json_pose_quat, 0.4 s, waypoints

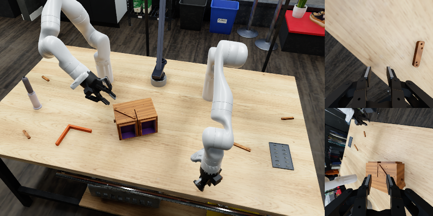R 477 -116 268, -1 68 -74, 39 -68 -62, 34. L 677 363 52, 0 0 -100, -73 68 -1, 36. Camera 1250 296 1046, -69 -15 -70, -22 98 1
{"right": {"position": [0.477, -0.116, 0.268], "rotation": [0.356, -0.913, -0.187, -0.070], "gripper": 0.034}, "left": {"position": [0.677, 0.363, 0.052], "rotation": [0.001, -0.401, 0.916, -0.003], "gripper": 0.036}}

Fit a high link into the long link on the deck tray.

{"left": {"position": [0.623, 0.410, 0.051], "rotation": [0.002, -0.405, 0.914, -0.002]}}
